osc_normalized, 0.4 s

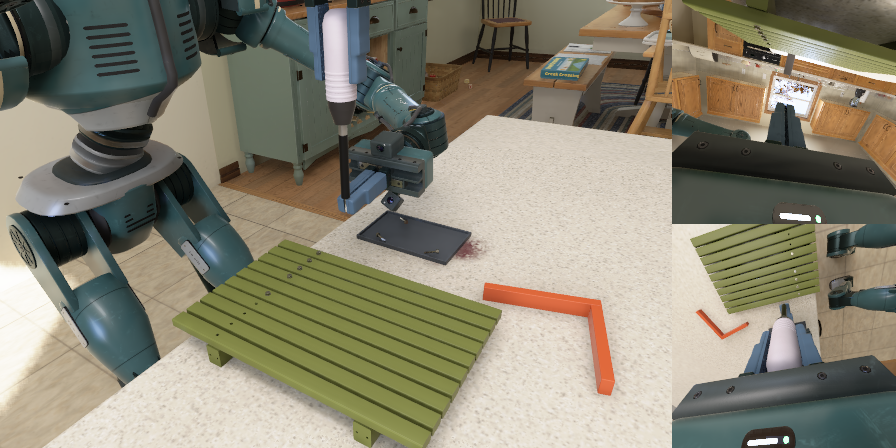R 471 -20 282, 0 0 -100, -100 0 0, 33. L 471 -10 121, 0 -99 -12, 100 0 0, 2. Base. Camera 780 -465 394, -52 71 -48, 82 57 -4

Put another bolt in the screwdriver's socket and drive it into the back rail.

[0.000, 0.000, 0.000, 0.000, 0.000, 0.000, 1.00, 0.000, 0.000, 0.000, 0.007, 0.000, 0.000, 0.71, 0.000, 0.000, 0.000]
